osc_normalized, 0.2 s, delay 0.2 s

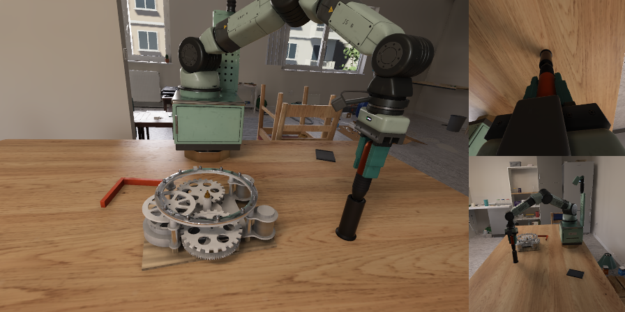R 518 315 946, 0 0 -100, 99 -16 0, 33. Camera 930 -52 1158, -90 16 -40, 15 99 6

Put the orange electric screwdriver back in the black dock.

[0.002, 0.000, -0.025, 0.000, 0.000, 0.000, 1.00]
